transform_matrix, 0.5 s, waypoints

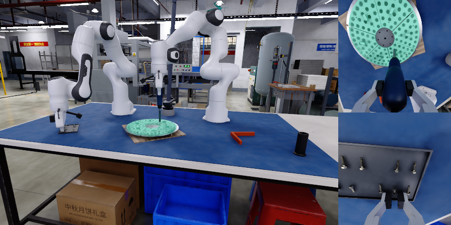R 534 -488 19, 0 0 -100, 79 61 0, 10. L 336 24 220, 0 2 -100, -97 -26 -1, 36. Camera 1406 326 380, -95 -21 -24, -22 97 1
right matrix: -0.607 0.794 0.002 0.534 0.794 0.607 -0.004 -0.488 -0.004 -0.001 -1.000 0.019; gripper: 0.010
left matrix: 0.256 -0.967 0.001 0.336 -0.967 -0.256 0.016 0.024 -0.016 -0.005 -1.000 0.220; gripper: 0.036

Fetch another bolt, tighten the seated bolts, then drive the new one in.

right matrix: -0.607 0.795 0.003 0.534 0.795 0.607 -0.005 -0.488 -0.005 0.000 -1.000 0.016
left matrix: 0.256 -0.967 0.003 0.336 -0.967 -0.256 0.015 0.024 -0.014 -0.007 -1.000 0.220; gripper: 0.027
